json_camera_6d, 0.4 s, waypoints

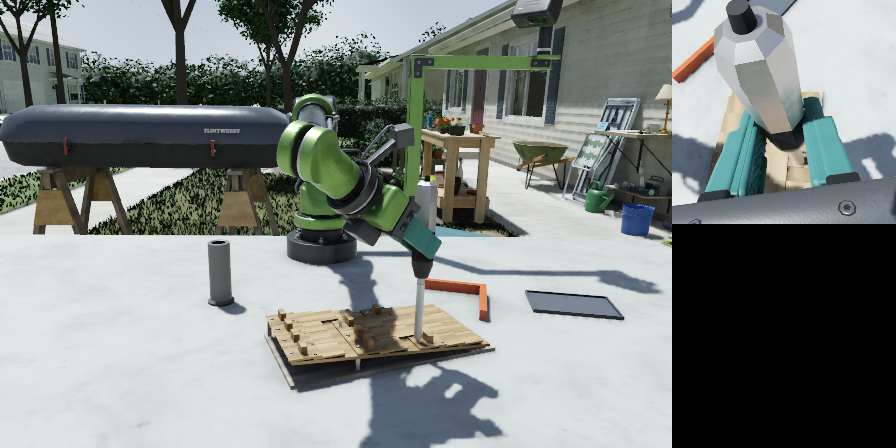R 115 24 678, 67 48 57, 54 23 -81, 30. Camera 359, 1 -97 -24
{"arm": {"position": [0.115, 0.024, 0.678], "rotation": [0.519, -0.848, 0.105, 0.535, 0.227, -0.814], "gripper": 0.030}}

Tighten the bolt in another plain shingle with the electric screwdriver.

{"arm": {"position": [0.113, 0.030, 0.680], "rotation": [0.516, -0.848, 0.121, 0.536, 0.209, -0.818], "gripper": 0.001}}
